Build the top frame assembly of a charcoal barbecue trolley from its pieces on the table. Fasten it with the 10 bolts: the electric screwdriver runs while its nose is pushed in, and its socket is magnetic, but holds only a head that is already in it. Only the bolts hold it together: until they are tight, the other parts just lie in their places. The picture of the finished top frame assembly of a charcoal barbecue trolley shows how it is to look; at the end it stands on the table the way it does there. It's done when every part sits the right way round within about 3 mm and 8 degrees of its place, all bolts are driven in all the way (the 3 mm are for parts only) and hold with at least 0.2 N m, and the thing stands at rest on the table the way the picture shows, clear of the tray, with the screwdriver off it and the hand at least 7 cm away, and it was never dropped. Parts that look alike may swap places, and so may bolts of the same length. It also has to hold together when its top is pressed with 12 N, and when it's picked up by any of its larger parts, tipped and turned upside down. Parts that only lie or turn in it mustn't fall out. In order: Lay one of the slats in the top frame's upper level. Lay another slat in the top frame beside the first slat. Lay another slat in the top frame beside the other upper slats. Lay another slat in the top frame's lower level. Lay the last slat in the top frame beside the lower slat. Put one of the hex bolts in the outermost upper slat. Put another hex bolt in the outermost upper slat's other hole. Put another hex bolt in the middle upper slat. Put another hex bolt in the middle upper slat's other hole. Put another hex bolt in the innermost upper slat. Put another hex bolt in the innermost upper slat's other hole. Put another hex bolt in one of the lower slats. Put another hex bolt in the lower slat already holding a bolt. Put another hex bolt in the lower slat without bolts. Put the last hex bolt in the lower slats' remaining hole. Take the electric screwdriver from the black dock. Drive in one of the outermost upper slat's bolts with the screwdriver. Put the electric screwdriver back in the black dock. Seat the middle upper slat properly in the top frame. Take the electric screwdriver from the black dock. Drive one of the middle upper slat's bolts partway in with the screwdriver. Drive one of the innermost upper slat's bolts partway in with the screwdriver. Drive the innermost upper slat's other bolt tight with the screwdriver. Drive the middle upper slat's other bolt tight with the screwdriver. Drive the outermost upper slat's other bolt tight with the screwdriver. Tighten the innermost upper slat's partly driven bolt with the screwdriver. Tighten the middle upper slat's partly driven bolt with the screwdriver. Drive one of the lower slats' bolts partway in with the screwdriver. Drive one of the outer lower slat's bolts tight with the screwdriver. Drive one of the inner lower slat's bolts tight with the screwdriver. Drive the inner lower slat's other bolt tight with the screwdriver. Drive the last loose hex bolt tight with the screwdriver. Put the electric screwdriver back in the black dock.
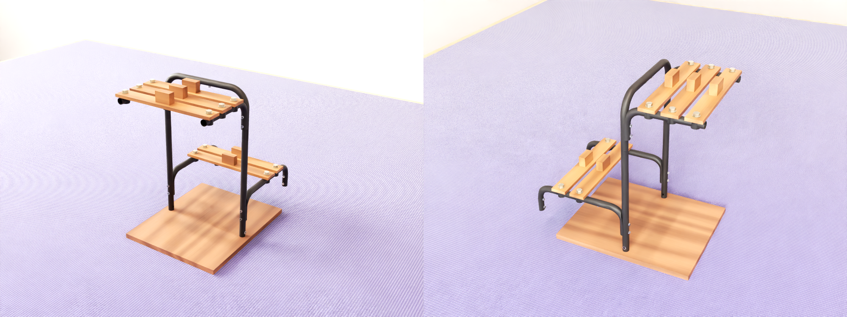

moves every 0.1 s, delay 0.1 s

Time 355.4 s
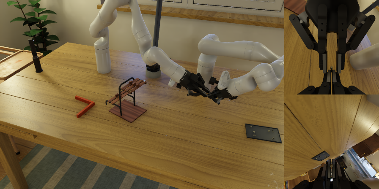C534 R578669501579560490545452575018e478565551 L585668502462568563544454577002e677621502

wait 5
R500500500500500500482
hold
hold
hold
hold
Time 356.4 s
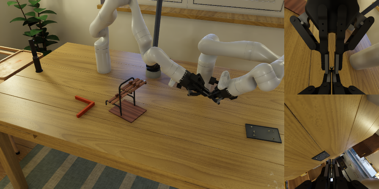C534 R578668501579560490545452575007e478565551 L585668503462568563544454577002e677621502

hold
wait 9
L500500500500500500514
L500500500500500500504
hold
hold
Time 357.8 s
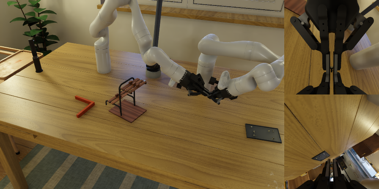C534 R578669501579560490545452575006e478565551 L585668502462568563544454577017e677621502

hold
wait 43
R499499500 L501500499
R495496501 L505501497
R489492501498499501500 L511502494499499499500
R480488500494495504500 L520504489499496495500
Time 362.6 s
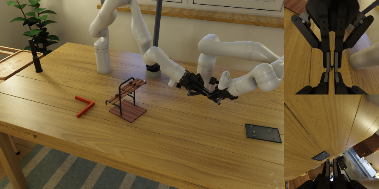C534 R578668501579560490545452575006e478565551 L585668502462568563544454577010e677621502

R474486499489490507500e494482515 L526505485500492490500
R470485497484485511500 L527508482500486484500
R470486498481480513500 L525510480498481479507
R469485497479477514500 L525509479497477477500
R467486496479476515500 L526509478497474476500
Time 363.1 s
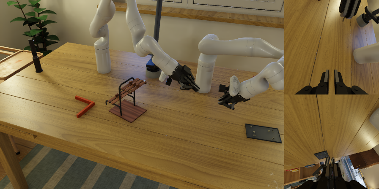C534 R564660501572568491533477592006e474556558 L597672494466577554517448584010e679612507

R466486497480475515500e500487517 L526510477496473477500
R466485497481474515500 L526509477494473479500
R467485497482474514500 L526509478494473480500
R469487497484473513500 L524509479493473482500
R470489496486473513500 L523509479492473484500
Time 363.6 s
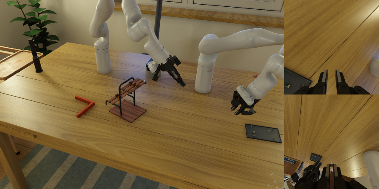C534 R549653499558581493493514599006e472549566 L608677482477590537460457581017e677593514

R470491495487474512500 L523507479492473486500
R471491496488474511500 L522507480491474488500
R471492496489474511500 L522507481491474489500e490473512
R470492496490472511500 L521508482490474490500e481464510
R469494496491470512500 L520509482490476491500e475461505
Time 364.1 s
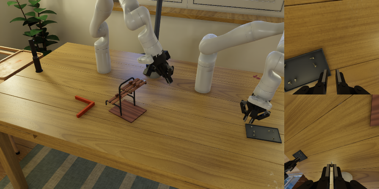C534 R533647498543590495444530577006e469547566 L620683470490598516417483553017e673579520

R469496496492469511500 L515512487492482494500
R470497497493469511500 L509516491495489497500
R469497496495470510500 L504516496497495498500
R470498497497470510500 L500513498498498499500
R470500497498470510500e493507487 L499509500
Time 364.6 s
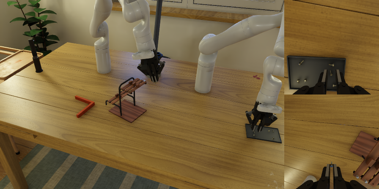C534 R516644496524597500406523524006e467549563 L628691462499600501403499523017e666571520

R470501497499469509500e484507484 L499505500
R469500496499468509500e479508482
R468500497501468509500e478511480
R468499497502468508500e478513479
R468499496504469508500e479515479
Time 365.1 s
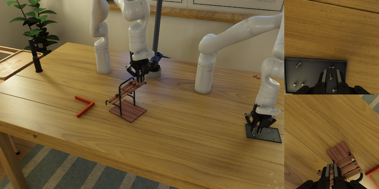C534 R501644495507600505404508472006e458553555 L628693462499600500402499522017e666572519

R469500496505470508500e481517479
R475505498505476506500
R482511499503484504500
R490515502502491502500
R495513502
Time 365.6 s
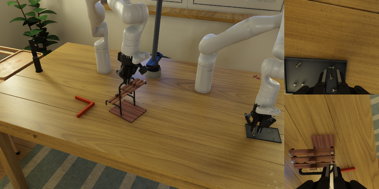C534 R484646494489599512432501427006e450559546 L628693462499600500403499522017e666572519

R499508502
R500503501
hold
hold
hold
hold
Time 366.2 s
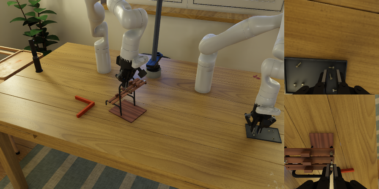C534 R483649494488599512434501425006e449559546 L628693462499600500403499522017e666572519

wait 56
L500500500500501500500
R501502499 L500501498500503500500
R501503499499500500500 L500502496500506500500
L499503495500508500500
L499503495500507500500
L499505497
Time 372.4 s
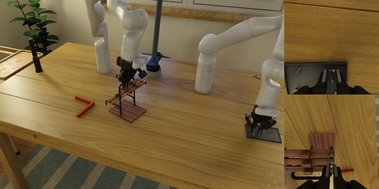C534 R483650494488599511434501425006e450559546 L628694461499600500405499530017e667573518

L500506499500501500500
L500506501
L500504501
L500503500
L500501500
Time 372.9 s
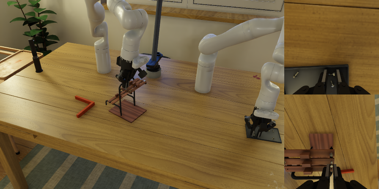C534 R483650494488599511434501425006e449559546 L628696460499600500406499533017e668575516

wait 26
L500501500500500500491
R500500501499500500500 L500501500500500500491
L500501500500500500492
L500501500500500500493
L501501500500498500494
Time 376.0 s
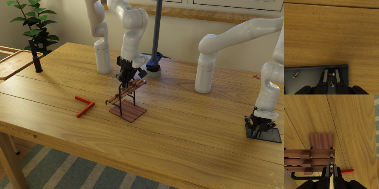C534 R483650494488599510434500425006e449558547 L628696460499600501406499533013e668575516

L502500500500495500494e496495500
L503499500500490500500
L504499500500487500500
L505498500500485500500
L505499501500485500500
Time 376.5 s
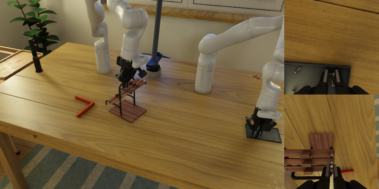C534 R483650494488599510434500425006e449558547 L629696460499600501402499518013e666573516

L504500500500487500500
L503502501500490500500
L502502500500494500500
L500501500500497500500
L500501500500499500514
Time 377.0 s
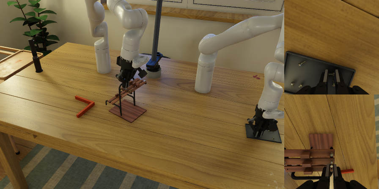C534 R483650494488599510434500425006e449558547 L631696460499600500400499499013e666572517

L500501500500500500506
hold
hold
hold
hold
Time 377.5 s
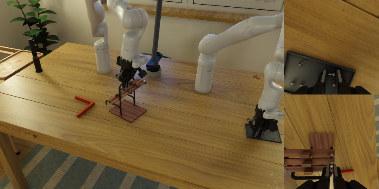C534 R483650494488599510434500425006e449558547 L631696460499600500400499498019e665572517

L500498500
L500494500
L500491500500502499500
L501492500500506500500
L501496500500510500500
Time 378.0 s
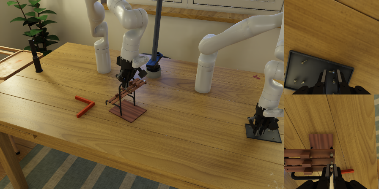C534 R483650494488599510434500425006e449558547 L631694460499600500400499499019e665571517

L502499500500512500500
L499500499500514500500
L501500500500515500500
L501500500500515500500
L501500500500514500500
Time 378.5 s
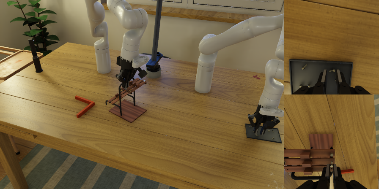C534 R483650494488599510434500425006e449558547 L631693460499600501403499526019e667573519

L500501500500514500500
L501500500500515500500
L501500500500515500500
L501500500500514500500
L501500500500514500500
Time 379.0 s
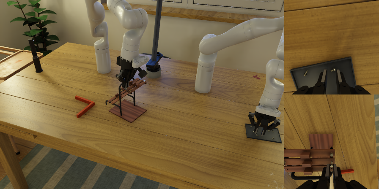C534 R483650494488599510434500425006e449558547 L631693461500600501414499551019e670576520

L501500500500515500500
L501500500500515500500
L501500500500514500500
L501500500500514500500
L501501500500514500500
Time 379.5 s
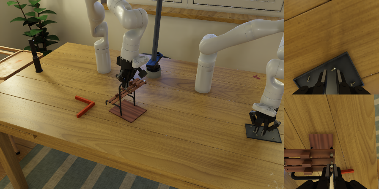C534 R483650494488599510434500425006e449558547 L632693462500600501431499572019e673579521

L501500500500514500500
L500500500500515500500
L501500500500515500500
L501500501501514500500
L501500500500514500500
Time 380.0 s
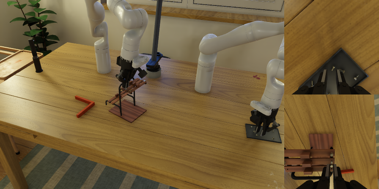C534 R483650494488599510434500425006e449558547 L633693463500600501451499587019e675582521

L500500499500515500500
L501500500500514500500
L501500500500514500500
L501500501500515500500
L500500500500515500500
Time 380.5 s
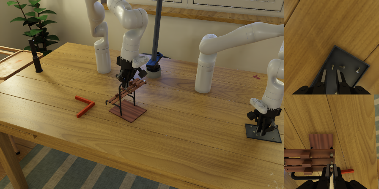C534 R483650494488599510434500425006e449558547 L634693464500600501479499598019e677585522

L501500500500513500500
L501501500500511500500
L500500500500507500500
hold
L500500500
